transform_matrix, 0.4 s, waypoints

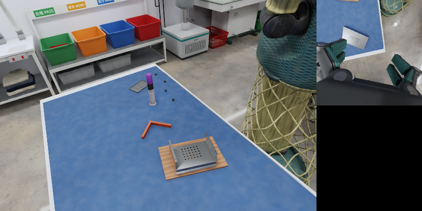R 713 -176 603, -1 0 -100, -13 99 0, 112. Base. Camera 1075 -551 831, -77 -19 -61, -17 98 -9
matrix: -0.992 -0.128 -0.007 0.713 -0.128 0.992 0.000 -0.176 0.007 0.000 -1.000 0.603; gripper: 0.112
base: 0.000 0.000 0.000

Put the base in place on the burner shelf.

matrix: -0.997 -0.081 -0.007 0.704 -0.081 0.997 0.000 -0.208 0.007 0.001 -1.000 0.604
base: 0.000 0.000 0.144
